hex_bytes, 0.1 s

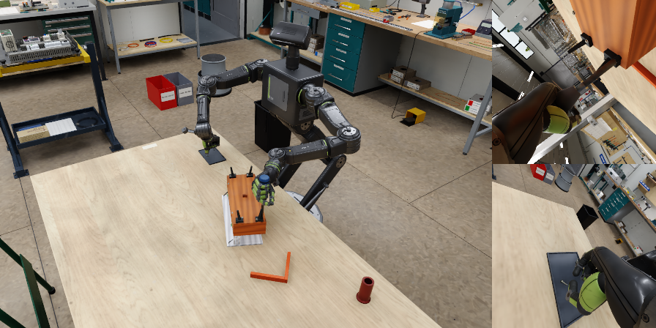R -173 1071 1685, 1 100 3, 22 -4 98, 1, tips 18 35 106, 19 59 108, 6 44 74, -10 40 66, -21 39 59. L 98 864 1036, 31 9 -95, 95 -12 30, 0, tips 16 -43 124, 17 -52 123, 6 -42 77, -10 -38 74, -23 -36 71. Base. Camera 1103, 1 56 83, 100 -2 0

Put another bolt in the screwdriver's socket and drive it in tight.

8037F186C800800800FD58008008008008008008008008008008008008008008007F38048037FC7F27F9FFF800800800800800800800800800800800800800800800800800800
